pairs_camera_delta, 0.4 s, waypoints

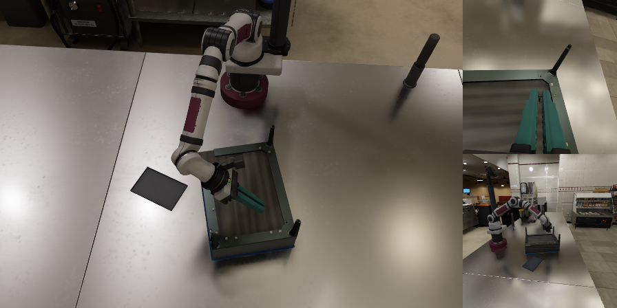R 73 136 1054, 73 50 47, -7 74 -67, 6. Camera 1108, 0 -54 -84

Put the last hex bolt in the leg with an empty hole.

position x=+45 y=+12 z=-3 rotation rx=+4.7 ry=+17.4 rz=-2.3 grip=-6
